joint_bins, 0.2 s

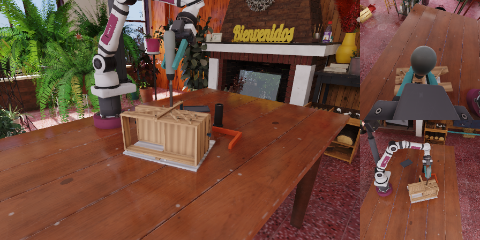R joints -20 25 80 -70 98 74, 446 0 316, 16 -62 -77, -97 -26 0, 29. Camera 954 -446 395, -67 65 -36, 69 72 -1

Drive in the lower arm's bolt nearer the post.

128 128 128 128 128 128 1
